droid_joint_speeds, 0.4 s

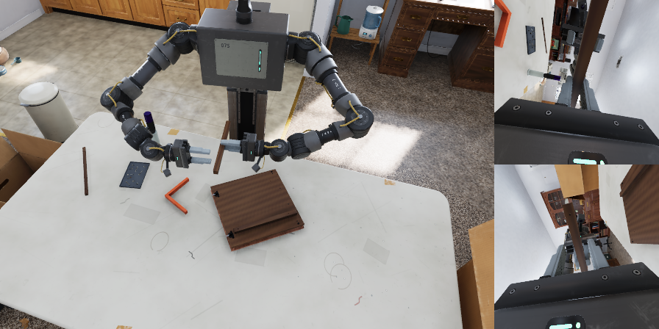R joints 55 42 -67 95 -22 37 -33, 538 -68 280, -1 100 0, 0 0 -100, 42. L joints 69 38 -99 109 8 19 -24, 470 -17 280, 0 -100 0, 0 0 100, 17. Torso joints 753. Base. Camera 1302 173 1166, -64 -8 -76, -13 99 1

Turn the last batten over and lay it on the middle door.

[0.00, -0.07, 0.00, 0.03, 0.00, -0.12, 0.03, 0.62, 0.00, 0.00, 0.00, 0.00, 0.00, 0.00, 0.00, 1.00, 0.000, 0.000, 0.000, 0.000]
